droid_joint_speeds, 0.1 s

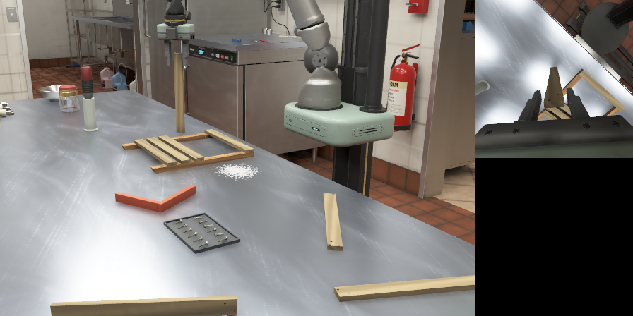R joints 42 18 25 101 -10 64 -59, 484 -184 239, -2 -2 -100, -71 71 0, 44. Torso joints 451. Base. Camera 1177 1420 455, -47 -83 -30, -87 50 0

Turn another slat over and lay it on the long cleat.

[0.45, -0.11, 0.12, 0.20, 0.73, -0.35, -0.68, 0.60, 0.000, 0.000, 0.000, 0.00]
